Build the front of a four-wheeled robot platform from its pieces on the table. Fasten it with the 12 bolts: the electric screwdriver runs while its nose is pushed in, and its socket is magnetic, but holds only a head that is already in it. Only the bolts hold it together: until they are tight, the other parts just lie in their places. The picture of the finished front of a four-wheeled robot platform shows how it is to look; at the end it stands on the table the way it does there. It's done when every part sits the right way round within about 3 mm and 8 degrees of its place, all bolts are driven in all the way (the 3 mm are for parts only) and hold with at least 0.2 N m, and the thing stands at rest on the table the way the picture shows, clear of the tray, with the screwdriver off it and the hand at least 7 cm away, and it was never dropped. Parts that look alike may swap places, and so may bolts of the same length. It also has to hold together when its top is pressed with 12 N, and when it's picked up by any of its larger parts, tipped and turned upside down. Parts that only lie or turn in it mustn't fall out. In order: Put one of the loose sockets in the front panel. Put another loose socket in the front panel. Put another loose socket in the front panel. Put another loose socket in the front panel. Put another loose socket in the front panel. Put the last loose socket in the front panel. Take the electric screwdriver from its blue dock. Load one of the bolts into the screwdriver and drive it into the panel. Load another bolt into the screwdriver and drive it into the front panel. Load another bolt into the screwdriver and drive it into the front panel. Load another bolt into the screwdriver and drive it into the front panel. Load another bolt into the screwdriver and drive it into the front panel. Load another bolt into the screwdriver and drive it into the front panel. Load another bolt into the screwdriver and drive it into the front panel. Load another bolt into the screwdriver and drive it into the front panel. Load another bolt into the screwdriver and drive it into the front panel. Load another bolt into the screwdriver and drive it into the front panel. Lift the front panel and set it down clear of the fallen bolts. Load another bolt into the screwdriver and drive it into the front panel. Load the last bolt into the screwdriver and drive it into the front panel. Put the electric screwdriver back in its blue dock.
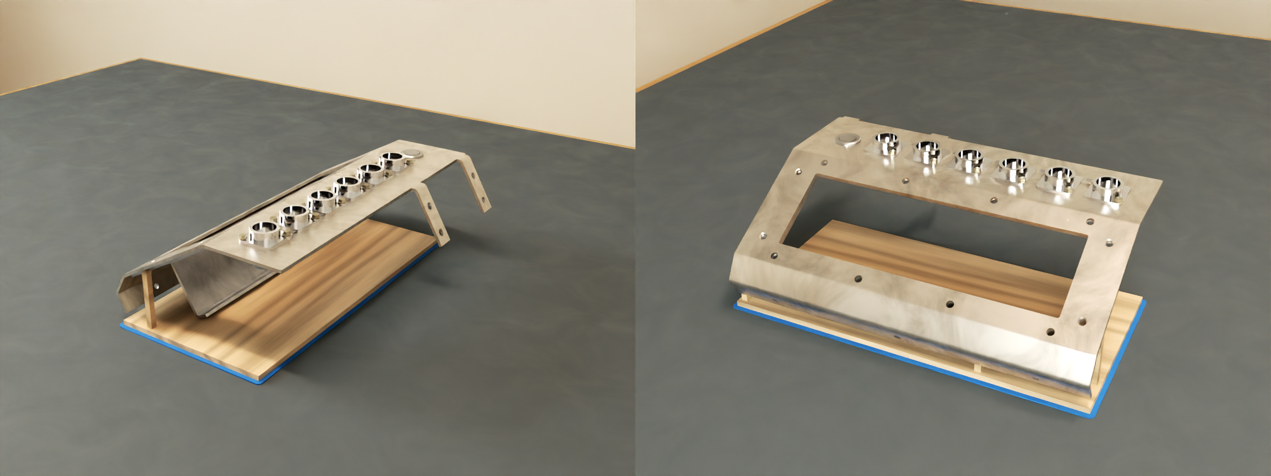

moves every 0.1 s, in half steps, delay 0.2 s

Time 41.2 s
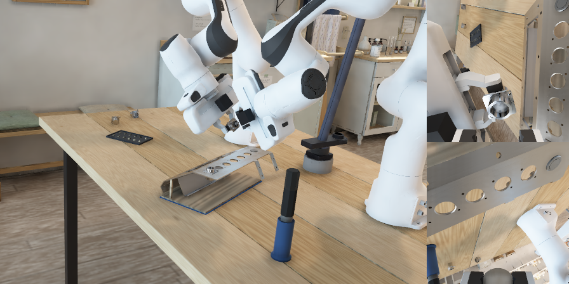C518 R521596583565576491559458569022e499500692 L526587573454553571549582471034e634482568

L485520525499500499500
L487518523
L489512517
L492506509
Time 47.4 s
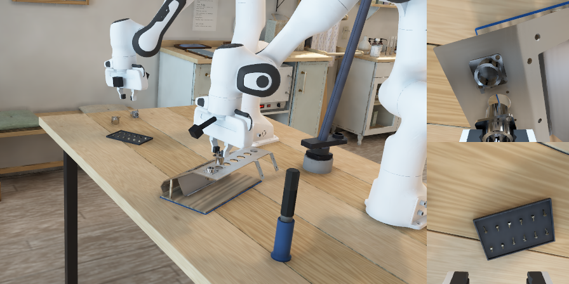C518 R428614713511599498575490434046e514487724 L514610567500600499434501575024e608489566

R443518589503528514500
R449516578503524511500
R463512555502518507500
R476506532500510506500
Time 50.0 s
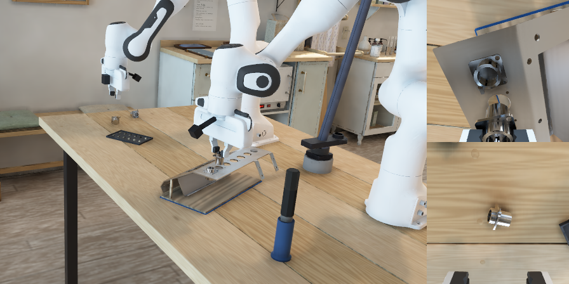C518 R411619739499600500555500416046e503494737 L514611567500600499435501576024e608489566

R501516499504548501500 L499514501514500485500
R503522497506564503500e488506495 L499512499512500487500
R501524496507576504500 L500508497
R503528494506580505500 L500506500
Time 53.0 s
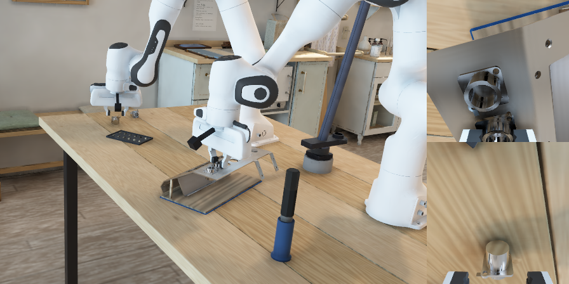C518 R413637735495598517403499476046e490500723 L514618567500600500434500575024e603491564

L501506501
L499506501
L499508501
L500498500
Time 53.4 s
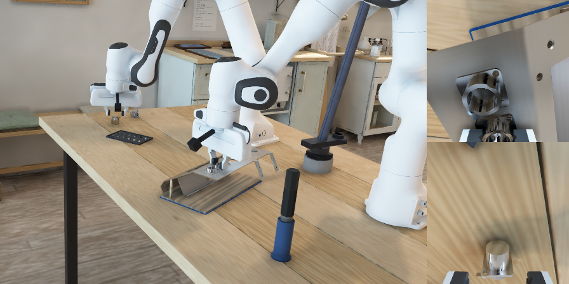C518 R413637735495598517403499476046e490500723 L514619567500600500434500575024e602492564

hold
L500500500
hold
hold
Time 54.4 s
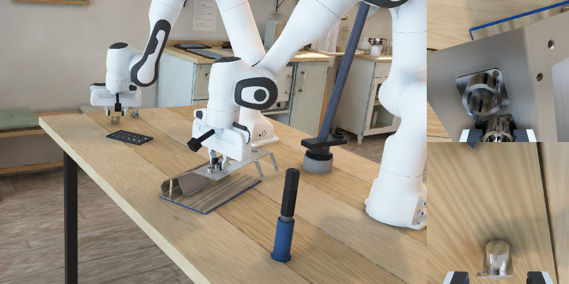C518 R413637735495598517403499476046e490500723 L514619567501600500434500575031e602492564

R499532504
R499532504
R499526504500500500460
R500514503501500501460 L500494500
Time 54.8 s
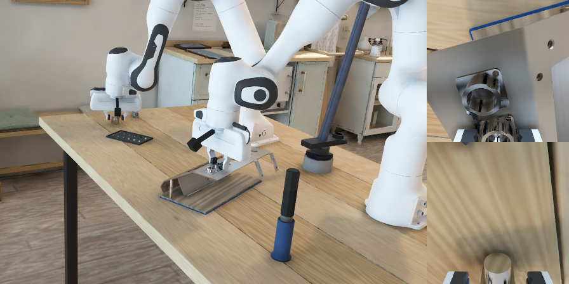C518 R413643736495598517403500476046e486504723 L514619567501600500434500575032e602492564

R500506500500500500460 L500488500
R499500499500500500472 L499476501
L500468503
R500500500 L499466501
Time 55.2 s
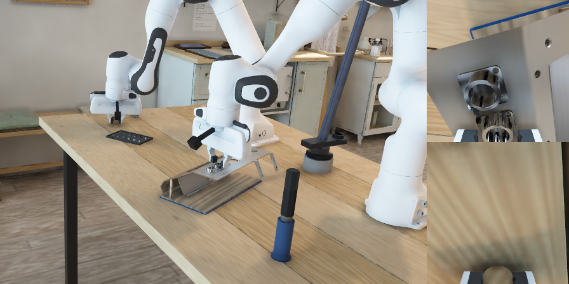C518 R413645736495598517403500476023e485506722 L514617567501600500434500575032e603491564

L500474500
L499484499
L500494500
hold
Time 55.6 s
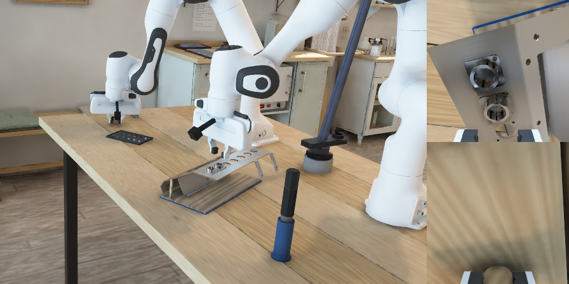C518 R413645736495598517403499476022e485506722 L514611567500600500434500575032e607489565

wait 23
R500496500 L500500500500500500505
R499482501 L500498500500498500500
R499462499500498500500 L501496499503492500500
R501436490499496499500 L503494500506488503500
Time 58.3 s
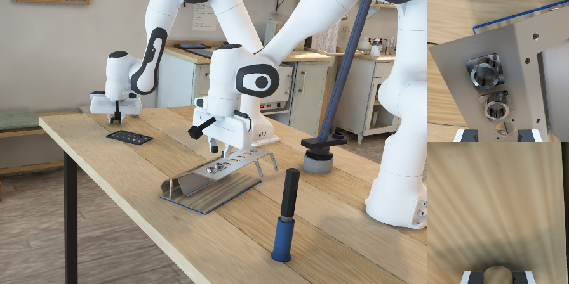C518 R413644736495598517403499476022e485505722 L514611567501600500434500575036e607489565

R513428471497488497500 L503494500507482501497
R533442443495472493500 L503492503510476501500
R549464417493456490500 L504490501513470501500
R553474407490450491500 L504488501516466501500
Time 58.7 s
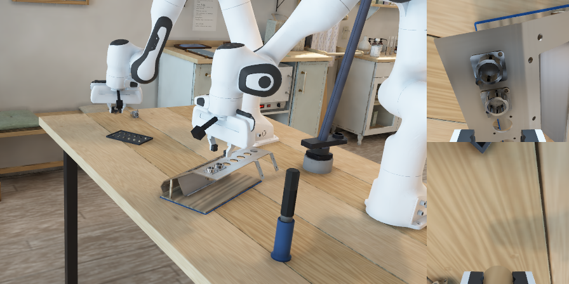C518 R415632732495599515405500469022e493498723 L514610567500600505426497567037e609488565

R554476409490450491500 L504488501517462499500
R554476409488450492500 L506486503517460496500
R554476406490448493500 L506486503518460495500
R554478406488448495500 L506486503518462495500
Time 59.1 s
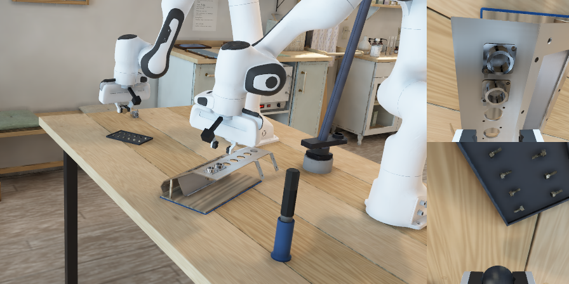C518 R426626713497600508422502437022e504492720 L515607567497599516411490545034e611487565

R556482404488448495500 L506486503520462494500
R557484406487450496500 L504484504520460494500
R558482404489450498500 L506486503521460492500
R560478408487448499500 L506486503521462489500
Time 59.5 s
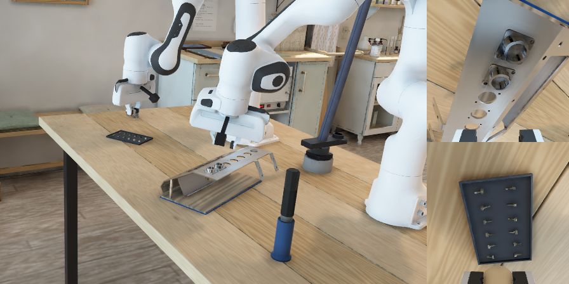C518 R440622691499600497456497410022e515487715 L517604568494595529401490511034e615486566

R560476408487448499500 L506486503521464489500
R560476408487450502500 L507486504519464488500
R560478408487450502500 L509486502521464486500
R560478411486450503500 L507486504522464485500
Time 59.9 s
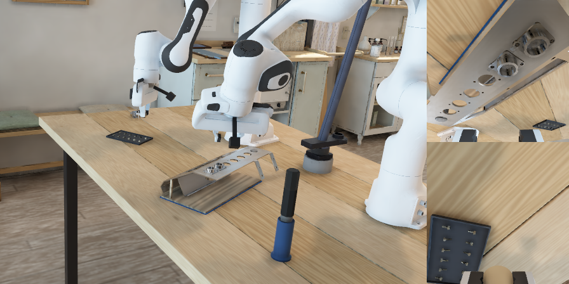C518 R451618674501599490488490401022e523485711 L518601569491591540401497485034e616486566

R562478413486450503500 L507486504522464485500
R562478415486448506500 L507486504521466484500
R562480415488450508500 L507486501522466482500
R562480413486450509500 L504486501523468481500
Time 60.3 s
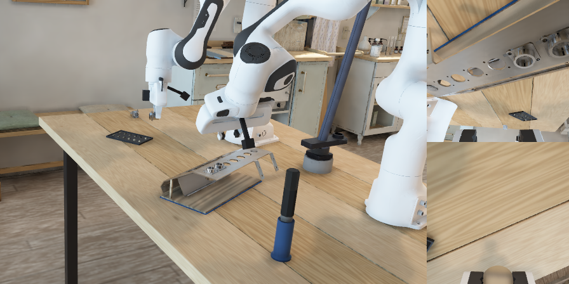C518 R466613653504598480531480407022e534483707 L520598570488585552411514457034e619485565

R561478410486450509500 L504486501523468481500
R566478411485450511500 L504486504522468479500
R569478411485452511500 L506486503523470478500
R566480414484452512500 L504484501523470478500
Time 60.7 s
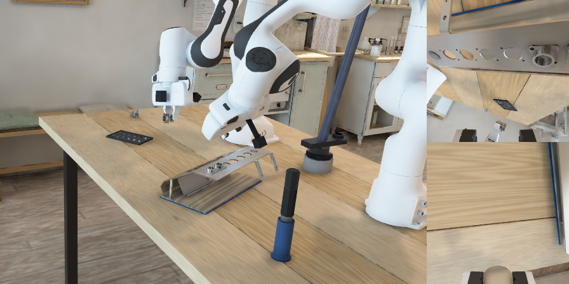C518 R477609636505596473560475424022e538483706 L520595570486578561425532442034e620485565

R564482415484452512500 L506484500525470476500
R565484418484452515500 L506486503525472476500
R567482418484452515500 L506488503525474476500
R567480415482454516500 L506486503523476475500
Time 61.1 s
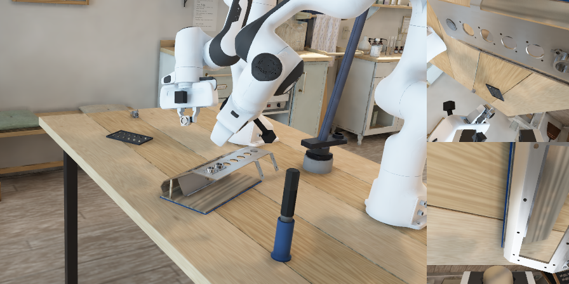C518 R492605618508593465585475453022e540483705 L522592571484569571447554435034e621484564

R566478414484454518500 L506484500523478475500
R566476414482454519500 L504486501522480476500
R565476418482456519500 L504490501518484481500
R563480422482460519500 L506492503514488485500
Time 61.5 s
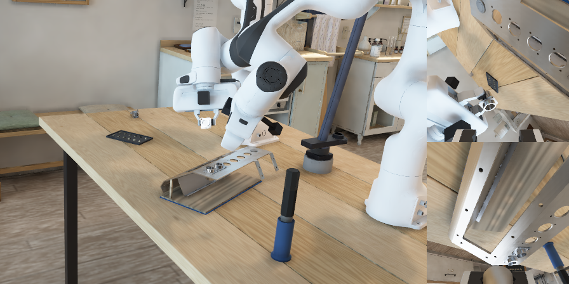C518 R508600598510589456599486493022e538484700 L523588571482558579473575439034e621485563

R557484433485466516500e473510473 L504492501511490488500
R542486452489474512500 L501496501508494491500
R523490472492486506500 L500498500504498496500
R509496487496494502500
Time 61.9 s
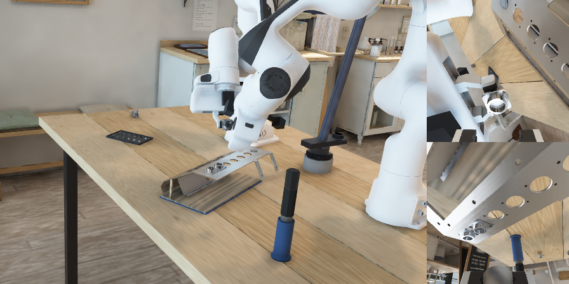C518 R520596584511586450598498519022e534486695 L524587572481553583485582444034e621484562

L500500500500500500500
L500500500
R500498500
hold
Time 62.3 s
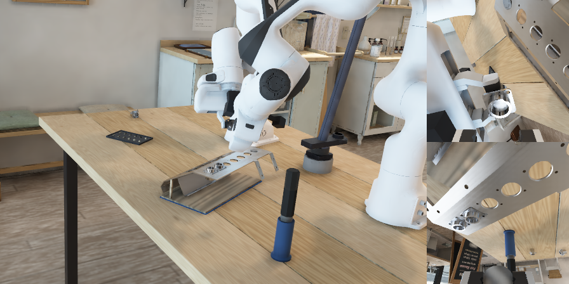C518 R521596583512585449598500522022e533487694 L524587572481553583486582445034e621485562

hold
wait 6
L499504504
L496510513
L494518521
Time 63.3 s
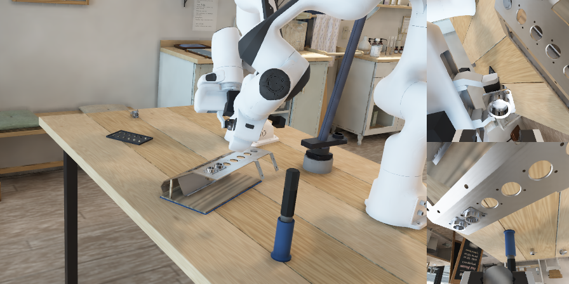C518 R521596583512585449598500522022e533487694 L524587572481553583486582445034e621485562

R500500500 L494520527499498501500
L496518528
L495514523
L496510513
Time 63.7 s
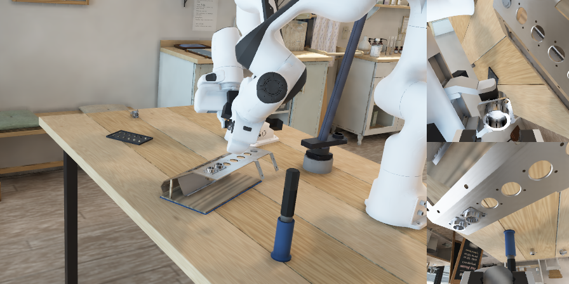C518 R521596583512585449598500522022e533487694 L523590575481553583486582444034e619485562

hold
hold
hold
hold
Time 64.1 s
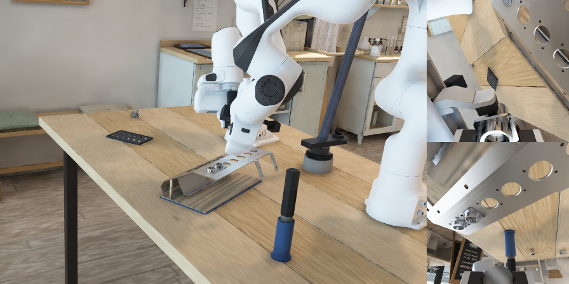C518 R521596583512585449598500522022e533487694 L522592579480553582486582444034e617485563

L500500500500500500466
hold
hold
hold
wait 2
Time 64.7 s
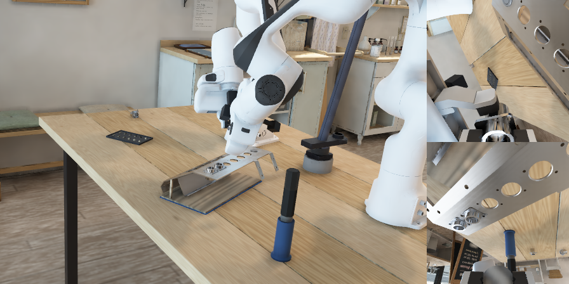C518 R521596583512585449598500522022e533487694 L522592579480553582486582444024e618485563

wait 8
R500500500500500500520
hold
hold
hold
hold
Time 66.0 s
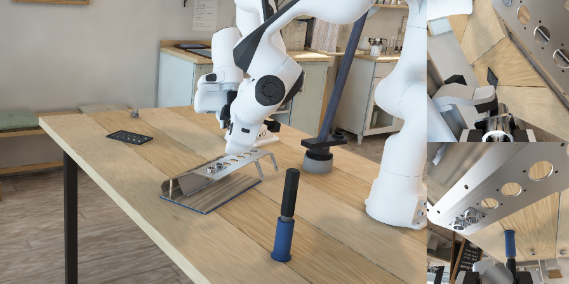C518 R521596583512585449598500522042e533487694 L522592579480553582486582444024e617485563

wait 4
R500492506
R498480514500500500504
R488464527 L503496494499500501500
R478452545503502500500 L504492484497502503500
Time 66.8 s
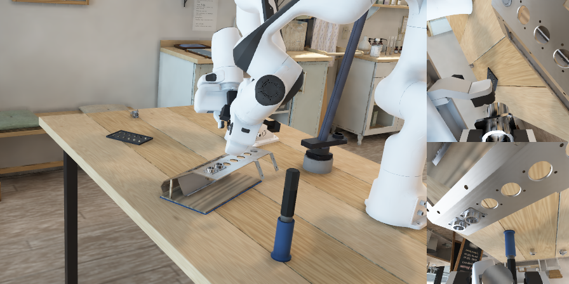C518 R521595583512585449598499522042e534486694 L522592579480553582486582444024e618485563

R456464560506508497500 L502496483486514515500
R435490571508512494500 L498508490472528531500
R420512578510516493500 L497518497462540544500
R420516578511516494500 L497522500455548549500
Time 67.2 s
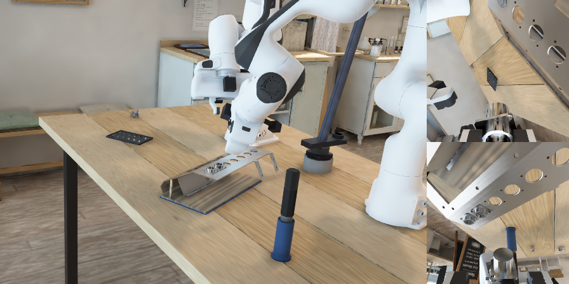C518 R516587591511586450598499520046e547483704 L522591576481556581479578441024e619485563

R420516581511516494500 L499524501454554547500
R421516582511516494500 L497524503454558544500
R424518582511516494500 L497524500456562541500
R424520585511516494500 L496522499456564539500
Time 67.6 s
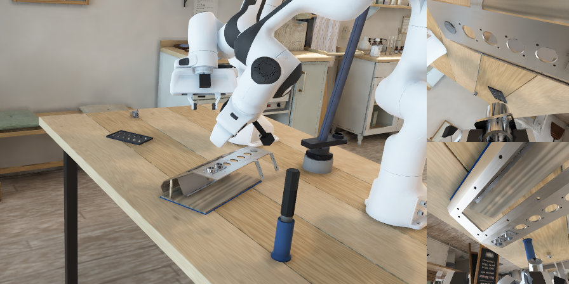C518 R499590608510588454599493508046e551483709 L522596576485573567436544437024e620485565

R426520587513518495500 L497522497458566534500
R431518586511518497500 L497522500457570529500
R436520588510518495500e494500497 L496524499459572524500
R434520589510518495500 L496524502460574520500
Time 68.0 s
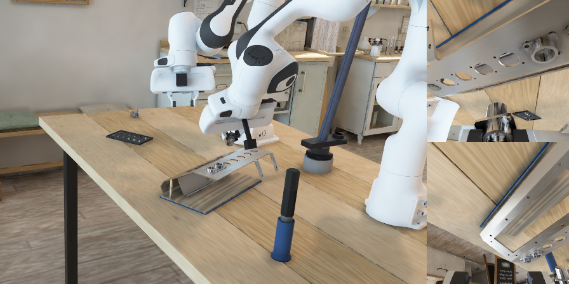C518 R483594626509591460599488495046e550483710 L521601576489587548405505469024e619485567

R436520590513518495500 L497524500462576514500
R440518592513518495500 L497522500462576511500
R442518593511518497500 L497522497466572507500
R442518593511518497500 L497520500470568503500
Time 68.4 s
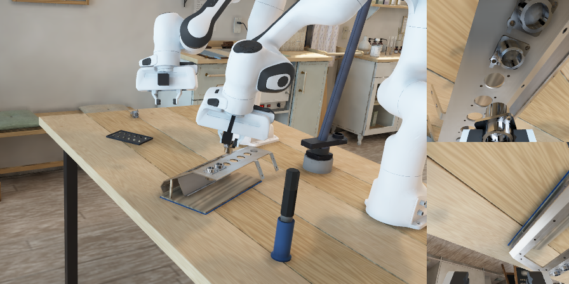C518 R469598645507594466597485482046e548483710 L520606575495597525404489525024e616486568

R444518596511518497500 L497516497477554501500
R447518598510520498500 L499510499484536499500
R449518600510520498500 L500504500493518499500
R452520600511520497500 L501502501497506500500
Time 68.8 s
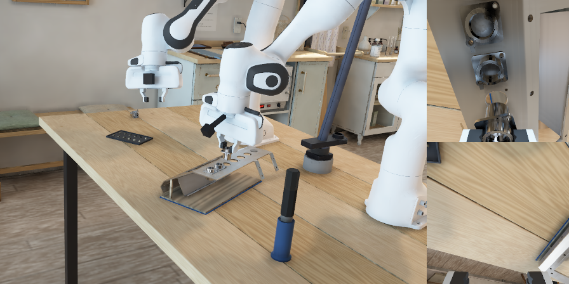C518 R456602668506596473593484466046e540482711 L520610575499600503431498572024e612487568

R453518601510518498500 L500500500
R455518605511518500500 L500500500500500500500
R458516605511520500500
R463518602510520498500 L500500500
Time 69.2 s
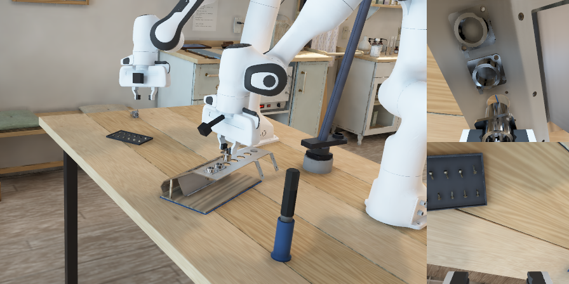C518 R447606686505597478588485454046e534482713 L520611575500600500434499576024e612487568

R467516603511520500500
R468516606511520500500
R469516607510518501500
R473522609510518501500
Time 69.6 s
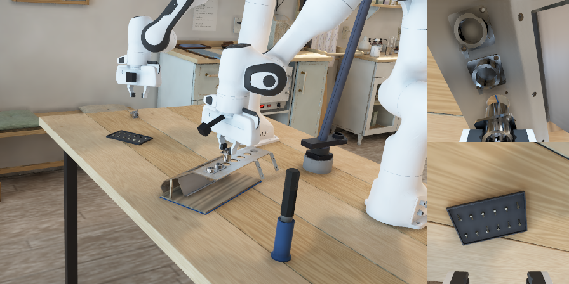C518 R438610709503599484580488441046e527483717 L520611575500600501434499576024e611487568

R477520607510520501500
R483518607510520501500
R487516608510518501500
R487516608510518501500
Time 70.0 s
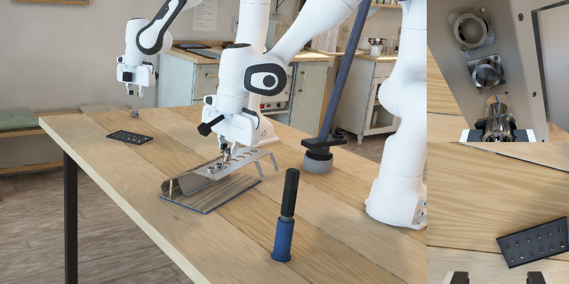C518 R433614732502600491571492430046e519485723 L520611575500600501434499575024e611487568

R489516607509518502500
R489516604509518502500e473516538
R492514585507514501500
R495510555504508501500
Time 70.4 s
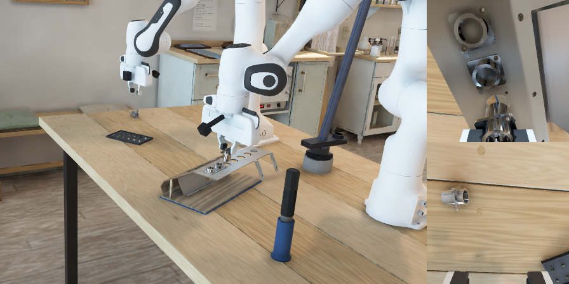C518 R430617755500600497561497421046e513488729 L520611575500600501434499575024e611487568

R497504527503504503500
hold
R499500501
hold
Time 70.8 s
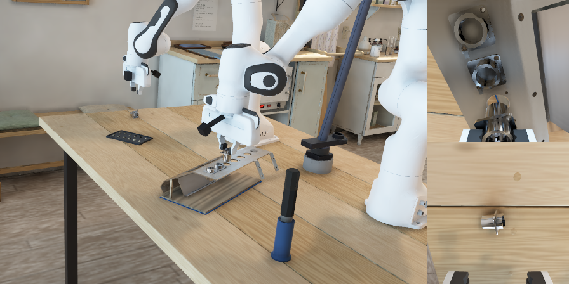C518 R429619768499600500555500416046e509490734 L520611575500600501434499575024e611487568

R500500500
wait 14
R500502500499496499500 L500502500503502497500
R499504501499486499500 L500506500508502491500
R497510503497468497500 L500512500511500485500
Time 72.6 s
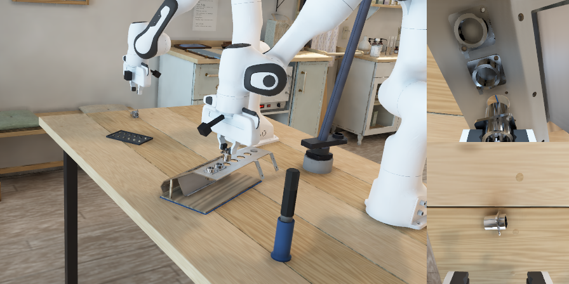C518 R429619768499600500554501416046e509490734 L520611575500600501434499575024e611487568

R494518503496446496500 L500512500512500484500
R494526503493428496500 L500510500511500488500
R495528506491418498500 L499506499
R495530506490414499500 L500504500501500499500
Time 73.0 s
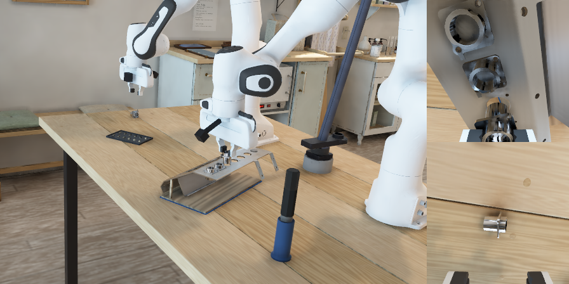C518 R428622769502600498577497437046e506493737 L520613575510599508435500576024e607489566

R493530505490412499500 L499502499
R493532505487412499500
R495530506486412501500 L496502499
R496530507486416503500
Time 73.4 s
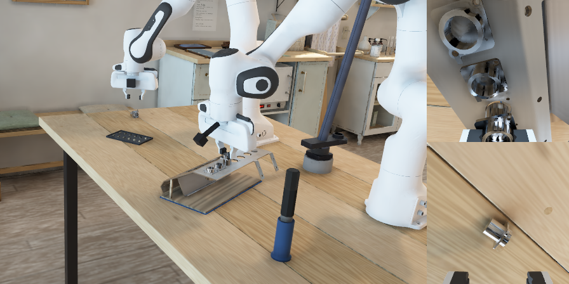C518 R427628770506600494599494488046e503496741 L520614575511599510435500576024e606489565

R495526506486422503500
R495522506489434503500 L497500500499500501500
R497516503492456503500 L499500501495500506500
R499510501496476502500 L501500501493500510500
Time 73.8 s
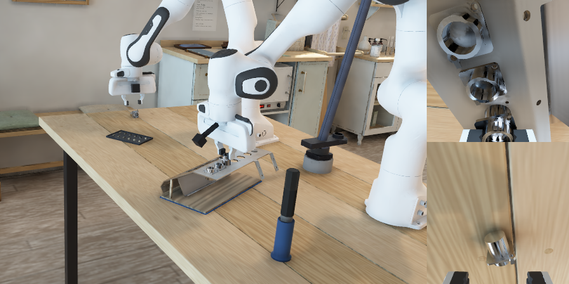C518 R425635771511599489583497555046e499501750 L519614575511599510435500576024e606490565

R500504500497490500500 L503500503492500512500
L503502503492500509500
L503502503492500509500
R500500500 L503502503495500509500
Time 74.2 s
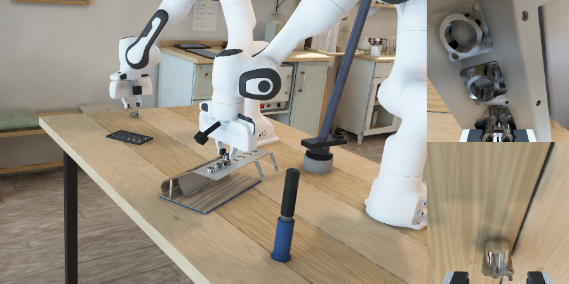C518 R425636771512599488572500569046e498502752 L519615575505600505435500576024e607489566

hold
hold
hold
hold
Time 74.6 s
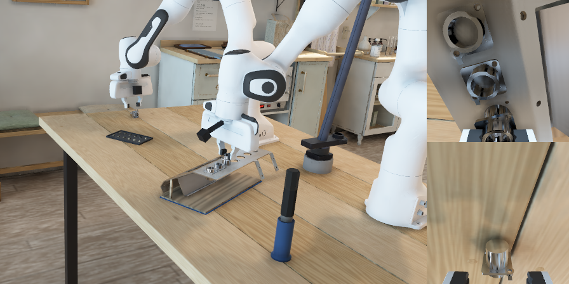C518 R425636771511599487573500569046e498502752 L520615575500600501435499576024e608488567

hold
L500504500
L500510500
L501512501
L501510501
